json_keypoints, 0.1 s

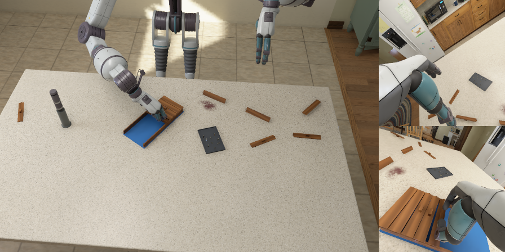R 578 -33 36, -16 12 -98, 59 81 0, 16, tips 24 33 133, 25 84 135, 9 54 92. L 520 417 440, 0 -1 -100, -100 0 0, 119, tips 21 14 152, 30 -130 154, 6 -130 154. Base. Camera 1721 210 1376, -63 -4 -77, -8 100 1
{"right": {"points": [597.0, -46.6, 154.0, 567.2, -47.1, 36.4, 588.5, -18.0, 36.4], "thumb": [24.2, 32.8, 133.0], "index": [25.5, 84.0, 135.0], "middle": [8.6, 54.4, 92.5]}, "left": {"points": [520.2, 417.6, 559.9, 450.7, 417.0, 439.9, 589.7, 416.8, 439.9], "thumb": [21.4, 13.5, 151.9], "index": [29.9, -129.6, 153.6], "middle": [5.7, -130.1, 154.5]}, "base": [0.0, 0.0, 0.000]}

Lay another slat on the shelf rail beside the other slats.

{"right": {"points": [600.2, -48.6, 170.0, 570.0, -49.3, 52.4, 591.6, -19.8, 52.4], "thumb": [24.5, 32.5, 133.1], "index": [25.1, 84.6, 135.2], "middle": [8.6, 54.0, 92.5]}, "left": {"points": [520.5, 417.4, 559.8, 450.9, 416.7, 439.8, 589.9, 416.6, 439.8]}, "base": [0.1, -0.2, 0.000]}
